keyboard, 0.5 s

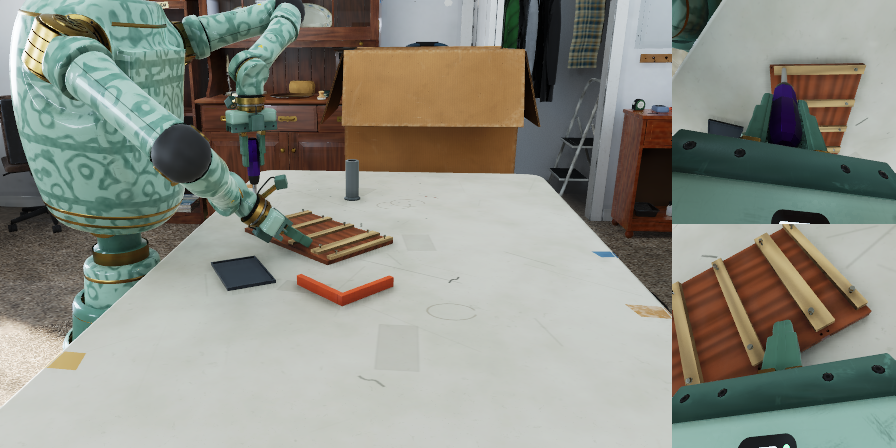R -72 434 1251, 74 60 31, 39 0 -92, 0. L -201 284 1408, 0 100 0, 88 0 47, 27. Base. Camera 458, 0 30 95, 100 1 0

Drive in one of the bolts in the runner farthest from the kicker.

L> d1 f1 s1 x27
